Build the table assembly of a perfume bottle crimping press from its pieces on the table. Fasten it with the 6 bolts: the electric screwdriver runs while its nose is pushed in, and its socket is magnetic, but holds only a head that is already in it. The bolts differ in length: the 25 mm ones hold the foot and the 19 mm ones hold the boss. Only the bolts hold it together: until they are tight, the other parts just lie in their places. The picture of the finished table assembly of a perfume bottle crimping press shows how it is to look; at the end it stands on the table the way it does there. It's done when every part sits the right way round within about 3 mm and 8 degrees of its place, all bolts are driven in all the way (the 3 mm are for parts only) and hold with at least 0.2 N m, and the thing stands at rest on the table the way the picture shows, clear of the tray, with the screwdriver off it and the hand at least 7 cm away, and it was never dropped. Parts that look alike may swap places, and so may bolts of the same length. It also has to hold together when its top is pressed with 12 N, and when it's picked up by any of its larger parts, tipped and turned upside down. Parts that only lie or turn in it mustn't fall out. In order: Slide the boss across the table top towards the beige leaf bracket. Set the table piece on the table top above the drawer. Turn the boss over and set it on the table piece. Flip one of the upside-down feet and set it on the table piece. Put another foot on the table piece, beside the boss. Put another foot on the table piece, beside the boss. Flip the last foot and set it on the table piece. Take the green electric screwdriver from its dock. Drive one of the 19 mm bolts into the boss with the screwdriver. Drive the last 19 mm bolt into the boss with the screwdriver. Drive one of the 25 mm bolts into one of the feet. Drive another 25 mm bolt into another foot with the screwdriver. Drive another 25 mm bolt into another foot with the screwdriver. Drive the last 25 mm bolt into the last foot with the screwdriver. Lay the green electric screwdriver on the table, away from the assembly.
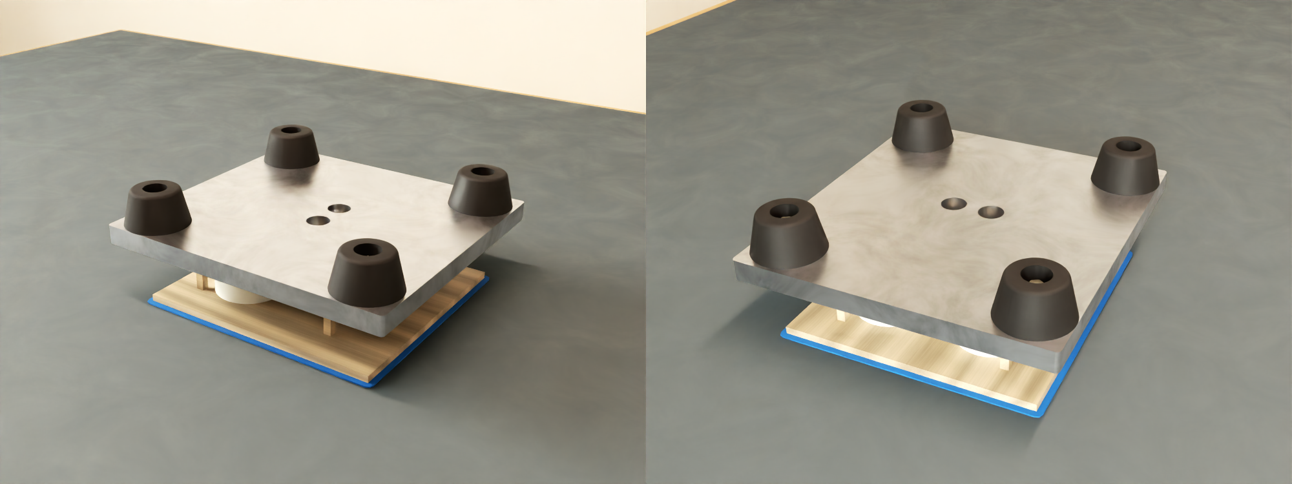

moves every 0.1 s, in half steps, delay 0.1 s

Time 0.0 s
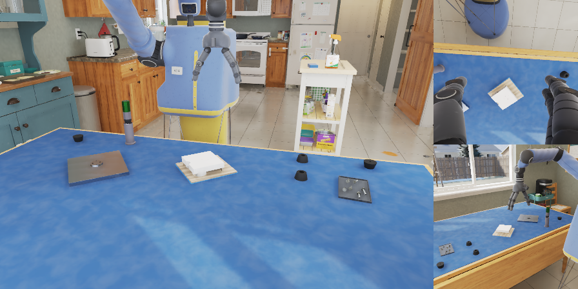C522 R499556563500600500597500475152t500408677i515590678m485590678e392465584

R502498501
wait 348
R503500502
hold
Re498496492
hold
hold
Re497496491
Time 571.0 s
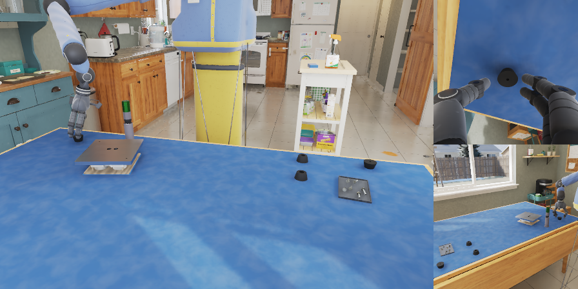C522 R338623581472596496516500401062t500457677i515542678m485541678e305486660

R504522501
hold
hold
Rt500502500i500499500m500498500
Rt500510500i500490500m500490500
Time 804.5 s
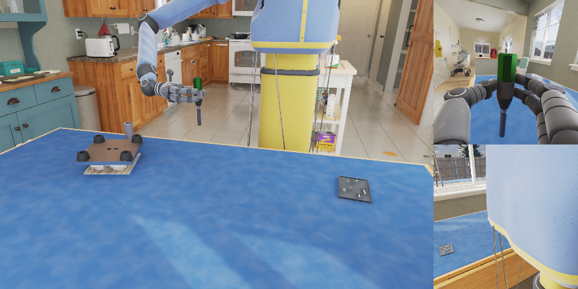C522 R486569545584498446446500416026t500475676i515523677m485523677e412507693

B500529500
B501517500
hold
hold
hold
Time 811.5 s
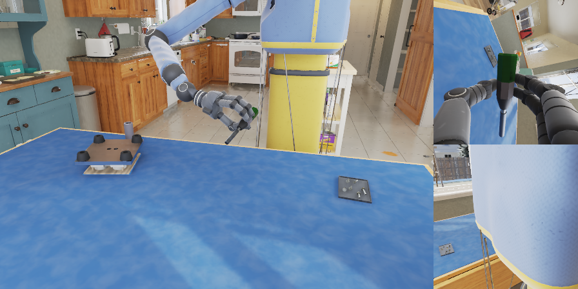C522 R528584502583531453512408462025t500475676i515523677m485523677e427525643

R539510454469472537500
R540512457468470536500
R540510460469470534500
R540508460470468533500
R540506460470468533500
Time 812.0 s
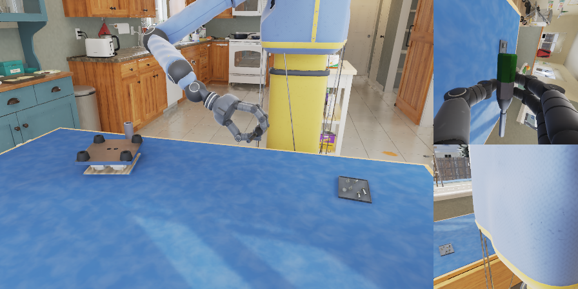C522 R538588490582545465547412498025t500475676i515523677m485523677e431522619

R540506460470466533500
R536506462470466533500
R533508462468466532500
R535508463470464530500
R537508465471464531500e531462412
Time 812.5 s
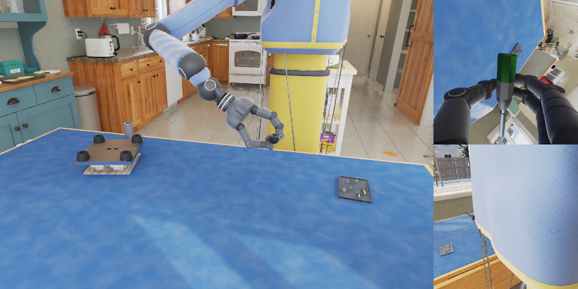C522 R547592479577559475563434540025t500475676i515523677m485523677e438516597

R535506466471464531500
R532506464472462530500
R532506464472462530500
R533506462472462530500
R534506468474460531500
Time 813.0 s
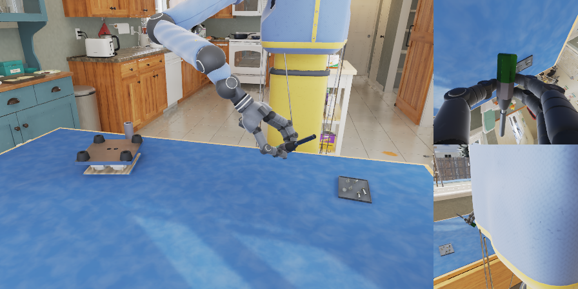C522 R555596469567572483556466576025t500475676i515523677m485523677e448506575

R537504467475460529500
R534504468475460529500
R533504467475460529500
R533502467475458529500
R532504468477458530500
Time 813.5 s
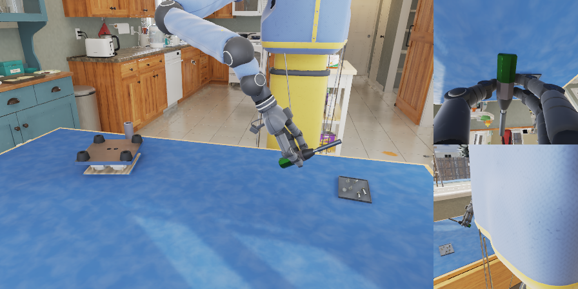C522 R564599460552585487527498596025t500475676i515523677m485523677e462495556

R533506469478458529500
R534506468478458529500e569458438
R534506468480458530500t500526488i500479492m500479492
R534506468481458531500
R535508471481458531500
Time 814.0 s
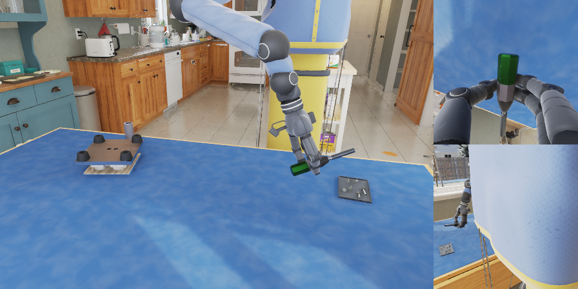C522 R572602450533593487484519597020t500479675i515521676m485521676e480484540

R533506469483458532500
R532506471483458532500
R534508472485458533500
R532508471485458533500
R535506471486458534500
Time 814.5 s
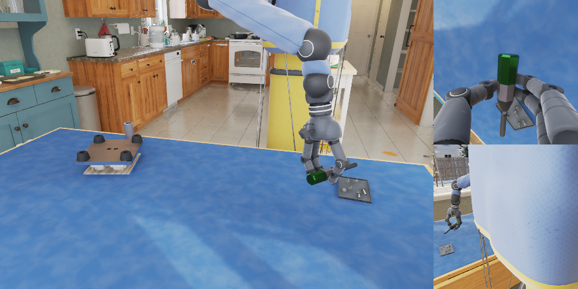C522 R580606442512598481441522578020t500479675i515521676m485521676e503475529

R535506471488460535500
R537508472488460535500
R533510474489460534500
R529512476490464532500
R520522485494476523500
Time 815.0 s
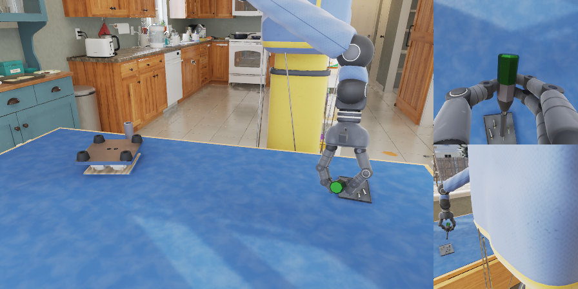C522 R587609433491595471412506547020t500479675i515521676m485521676e529471522

R511534495496488509500
R503528502498498503500e515536503
hold
R502498504
hold
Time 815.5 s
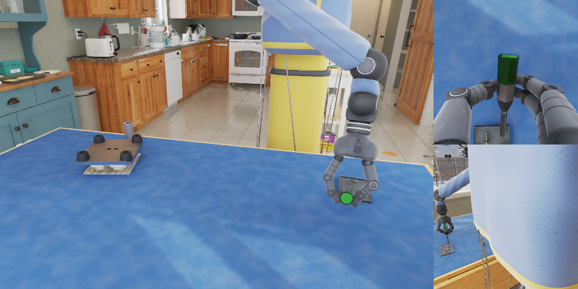C522 R589615431486594468408500540020t500479675i515521676m485521676e534475522

hold
hold
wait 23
Rm500478492
hold
hold
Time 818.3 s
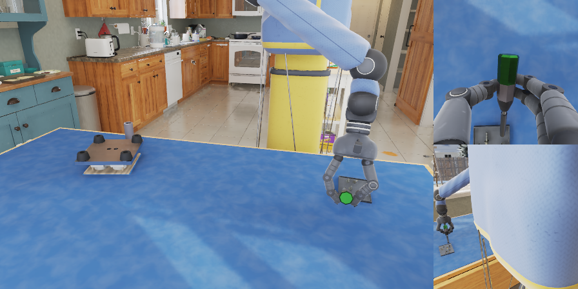C522 R589615431486594468409500540020t500479675i515521676m485521677e534475522

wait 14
Rm500478491
hold
hold
hold
hold
hold
hold
hold
hold
hold
hold
hold
Rt500526489
hold
hold
hold
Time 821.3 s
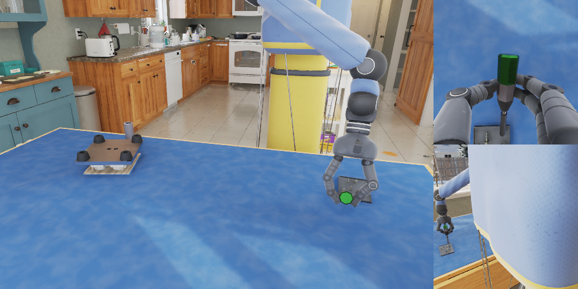C522 R589615431486594468409500540020t500479675i515521676m485521677e534475522

Rt500526488
R501498506501500498500
R499504519505504496500
R496510531508510496500
R500510532507508497500
R503508527506506499500
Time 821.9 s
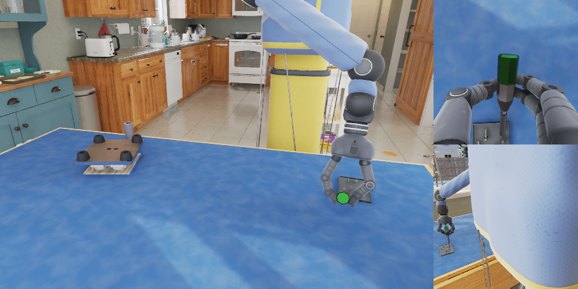C522 R588617435487595472410501544020t500479675i515521676m485521677e531477522

R505502518
R506500509
R505498506
R505500506
R505500506
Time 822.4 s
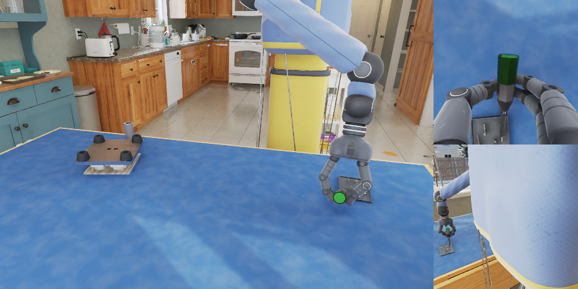C522 R589619439487596474411500546020t500479675i515521676m485521677e531478523

R504500508
R504500508
R504500508
R504500508
R504500505
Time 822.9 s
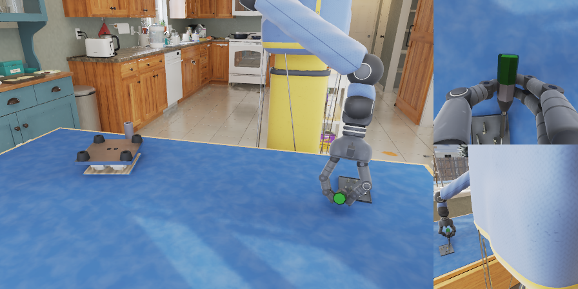C522 R590620440487596474411500546020t500479675i515521676m485521677e531479523

hold
hold
hold
hold
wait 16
R502498504501500498500
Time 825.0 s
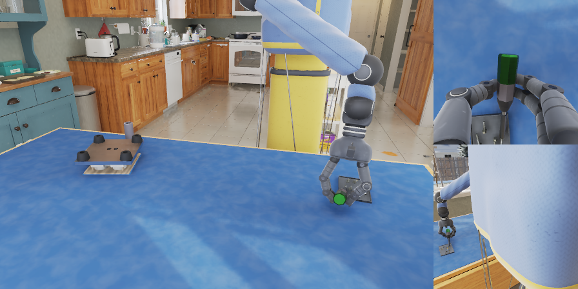C522 R590621440487596474411500546020t500479675i515521677m485521676e532479523

R502502504504500498500
R502504501505500496500
R503506502505500496500
R502506501507500497500
R502504501508500496500
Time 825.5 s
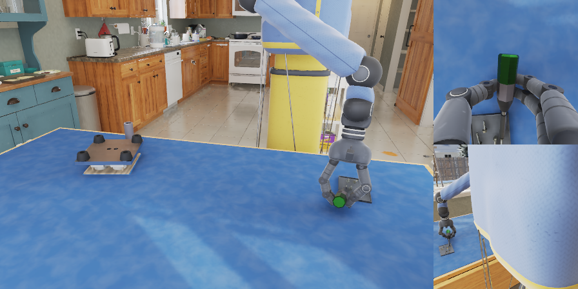C522 R590623441490597479411500546020t500479675i515521677m485521676e532481523

R500504500508500496500i500479492
R499504502507500497500
R502502504504500498500
R502500504504500498500
R504482505500500500500
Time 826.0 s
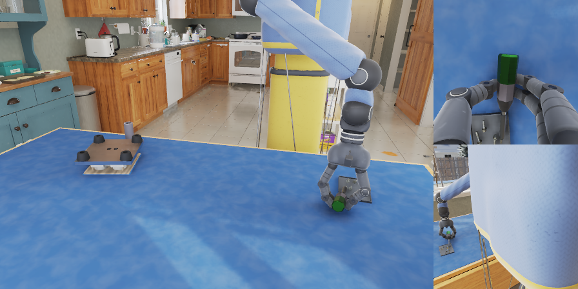C522 R590625441493599485411501546020t500479675i515521677m485521676e533483523

R505460506492500504500
R500448517488500506500
R495452535488500506500
R488460550491500506500
R487470561494500505500
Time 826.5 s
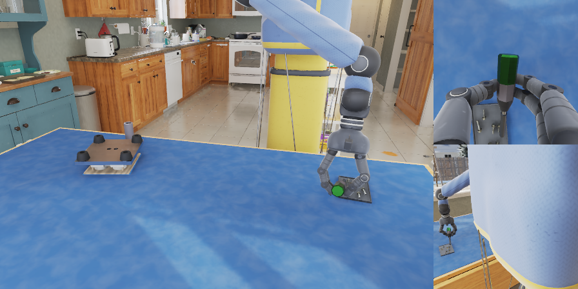C522 R589614448489597477411501546020t500479675i515521677m485521676e524474523

R485478560495500504500
R487480554
R491486538499500502500
hold
hold
